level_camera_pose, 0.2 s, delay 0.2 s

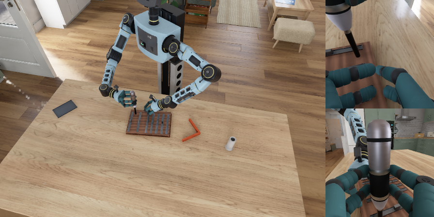R -197 1008 897, 90 0 -43, -43 0 -90, 26, tips 19 -21 130, 19 21 130, -19 21 131, -19 -21 130. L -124 1110 925, -76 58 29, 35 0 94, 0, tips 1 0 132, 19 -13 105, -19 -13 106, -19 13 106. Base. Camera 1166, 0 77 64, 100 1 0
R451752474590500457457500410026t500500500i500500500m500500500r500500500 L469777481424558529535500594000t500500500i500500500m500500500r500500500 B500500500

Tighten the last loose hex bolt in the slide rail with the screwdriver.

R451753474590501457457501410011t500519493i499469485m499467483r499531486
